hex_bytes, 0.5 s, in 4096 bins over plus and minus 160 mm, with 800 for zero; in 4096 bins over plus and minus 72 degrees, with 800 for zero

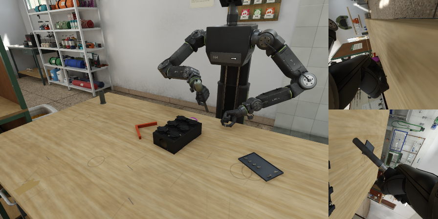R 147 369 843, -41 50 -76, 88 1 -47, 0, tips 30 53 86, 16 29 61, 5 26 63, -7 22 60, -18 23 59. L 314 554 937, -52 57 -64, 79 2 -61, 0, tips 15 -35 89, 16 -45 91, 6 -37 56, -9 -35 50, -18 -34 46. Base. Camera 577, -2 42 91, 100 5 0

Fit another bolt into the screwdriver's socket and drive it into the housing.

A759E38B178588D7E8FFF8008008008008008008008008008008008008008008008706F78B57E77F7801FFF800800800800800800800800800800800800800800800800800800
